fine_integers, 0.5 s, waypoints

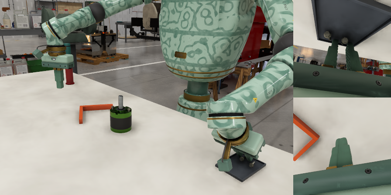R 545 -274 102, 0 0 -100, 52 -86 0, 0. L 334 391 19, -67 2 -74, -2 -100 0, 17. Base. Camera 915 600 367, -66 -68 -33, -72 69 3
54543,-27425,10210,30247,8447,-25,0,33358,39061,1944,-29186,313,11315,1664,0,0,0

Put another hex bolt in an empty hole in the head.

54549,-27434,10203,30253,8448,-13,2,34444,38987,1956,-29201,288,11288,1664,-3,-1,0
